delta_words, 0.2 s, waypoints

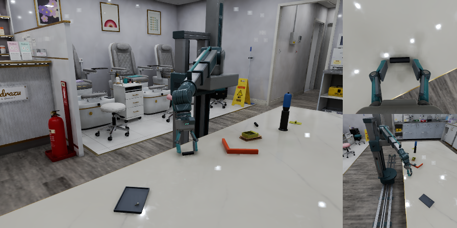R 69 406 898, 10 94 -32, -95 0 -30, 62. Base. Camera 425, 0 27 96, 100 0 0

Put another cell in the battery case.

R right 0 close 1 B500500500
